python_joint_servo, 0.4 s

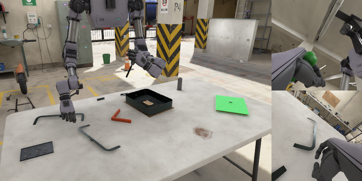R joints -1 14 73 22 -36 -10, 445 -382 35, 0 0 -100, 100 3 0, 1, tips 16 35 108, 22 58 109, 5 44 74, -11 40 66, -27 38 59. L joints 13 -1 77 129 -106 -28, 359 19 408, -73 -65 19, -52 35 -78, 5, tips 16 -18 127, 19 -33 115, 5 -43 77, -11 -39 75, -26 -36 72. Torso joints 628. Base. Camera 1549 -451 641, -85 38 -37, 41 91 -1
right.servo_j([-0.019, 0.253, 1.276, 0.376, -0.629, -0.179])
right.gripper.move(0.001)
right.move_thumb(0.016, 0.035, 0.108)
right.move_index(0.022, 0.058, 0.109)
right.move_middle(0.005, 0.044, 0.074)
right.move_ring(-0.011, 0.040, 0.066)
right.move_little(-0.027, 0.038, 0.059)
left.servo_j([0.226, -0.022, 1.335, 2.248, -1.853, -0.488])
left.gripper.move(0.005)
left.move_thumb(0.016, -0.018, 0.127)
left.move_index(0.019, -0.033, 0.115)
left.move_middle(0.005, -0.043, 0.077)
left.move_ring(-0.011, -0.039, 0.075)
left.move_little(-0.026, -0.036, 0.072)
torso.move(0.628)
base.move(0.000, 0.000, 0.000)

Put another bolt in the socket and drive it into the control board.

right.servo_j([-0.017, 0.254, 1.274, 0.379, -0.630, -0.181])
right.move_index(0.022, 0.057, 0.109)
right.move_middle(0.005, 0.044, 0.073)
right.move_little(-0.027, 0.037, 0.059)
left.servo_j([0.230, -0.023, 1.335, 2.245, -1.856, -0.491])
left.gripper.move(0.000)
left.move_thumb(0.016, -0.024, 0.127)
left.move_index(0.019, -0.032, 0.114)
left.move_middle(0.005, -0.043, 0.074)
left.move_ring(-0.011, -0.040, 0.066)
left.move_little(-0.027, -0.037, 0.060)
base.move(0.069, -0.095, 0.000)
